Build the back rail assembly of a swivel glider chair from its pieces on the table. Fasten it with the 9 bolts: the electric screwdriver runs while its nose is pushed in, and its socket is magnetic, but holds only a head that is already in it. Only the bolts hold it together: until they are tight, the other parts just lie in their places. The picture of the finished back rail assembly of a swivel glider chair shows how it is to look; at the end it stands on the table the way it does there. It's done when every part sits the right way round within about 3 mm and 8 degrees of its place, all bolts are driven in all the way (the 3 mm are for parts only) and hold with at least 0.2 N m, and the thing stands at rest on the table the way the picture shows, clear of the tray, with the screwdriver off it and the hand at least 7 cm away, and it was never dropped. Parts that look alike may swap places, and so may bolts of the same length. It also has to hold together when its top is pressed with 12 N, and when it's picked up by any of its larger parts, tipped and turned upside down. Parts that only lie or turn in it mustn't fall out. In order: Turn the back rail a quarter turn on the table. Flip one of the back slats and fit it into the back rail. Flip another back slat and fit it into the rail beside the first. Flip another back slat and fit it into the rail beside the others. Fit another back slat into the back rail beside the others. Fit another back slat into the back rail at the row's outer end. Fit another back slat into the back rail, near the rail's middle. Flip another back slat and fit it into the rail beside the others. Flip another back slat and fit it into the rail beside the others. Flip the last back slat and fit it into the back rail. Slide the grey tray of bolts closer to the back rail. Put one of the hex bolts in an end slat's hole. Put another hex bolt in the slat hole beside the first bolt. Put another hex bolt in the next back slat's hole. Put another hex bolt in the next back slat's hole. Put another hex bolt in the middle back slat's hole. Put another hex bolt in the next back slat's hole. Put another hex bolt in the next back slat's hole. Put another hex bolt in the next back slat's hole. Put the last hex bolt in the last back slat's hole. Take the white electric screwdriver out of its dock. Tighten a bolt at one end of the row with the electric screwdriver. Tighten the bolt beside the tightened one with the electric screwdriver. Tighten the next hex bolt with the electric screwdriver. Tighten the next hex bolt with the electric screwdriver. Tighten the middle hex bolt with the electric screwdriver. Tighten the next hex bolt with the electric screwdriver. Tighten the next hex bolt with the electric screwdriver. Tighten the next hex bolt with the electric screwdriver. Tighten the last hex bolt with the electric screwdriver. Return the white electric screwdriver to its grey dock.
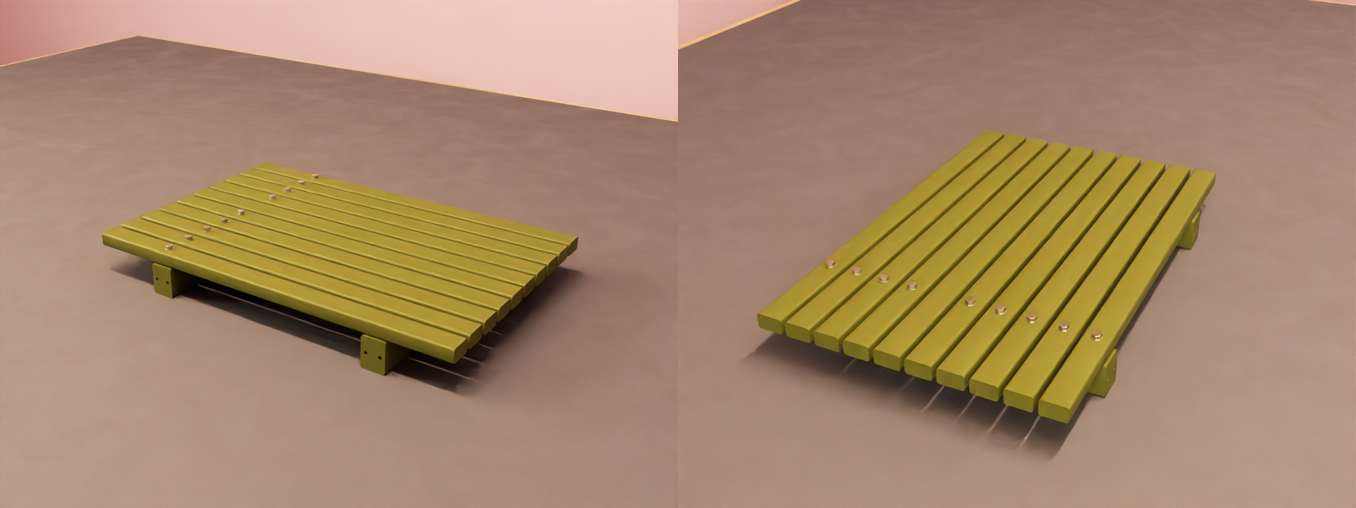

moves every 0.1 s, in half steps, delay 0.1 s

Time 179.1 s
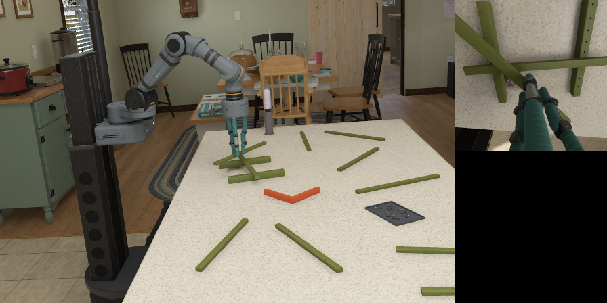C516 R500641738499600499578500437027e453540759

hold
hold
hold
hold
hold
hold
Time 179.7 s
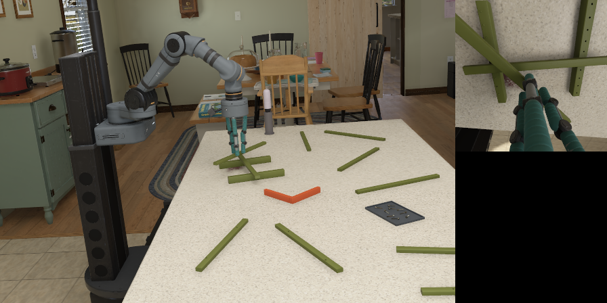C516 R500642738499600499578500437027e453540759

hold
R500500500500498500500
R504500498500494500500
R508498494500486500500
R515498489500476500500
R522496484500468500500
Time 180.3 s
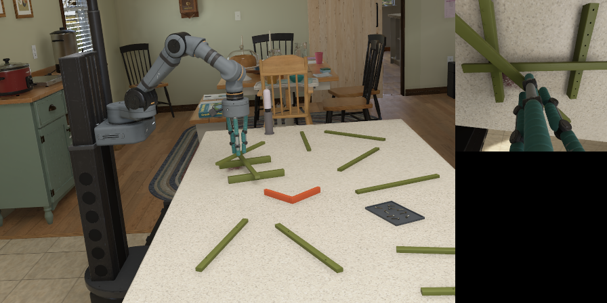C516 R501641737499600499584500446027e454541759

R527496482500460500500
R531496480499452498500
R531496480499450498500
R528496479499452498500
R528498479500452500500
